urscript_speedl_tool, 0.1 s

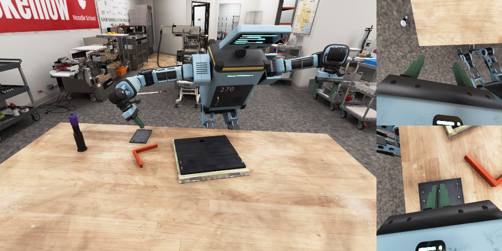R -259 519 968, 55 84 -3, 0 -3 -100, 6. L 742 337 1013, 0 100 0, -94 0 33, 71. Base. Camera 594, 0 47 88, 100 -1 0

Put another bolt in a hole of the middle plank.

speedl(in_tool([0.131, 0.128, 0.033, -0.05, -0.75, -0.10]), a=5) # right
rq_move(254) # right
speedl(in_tool([0.000, 0.000, 0.000, 0.00, 0.00, 0.00]), a=5) # left
rq_move(90) # left
set_base([0.000, 0.000, 0.00])
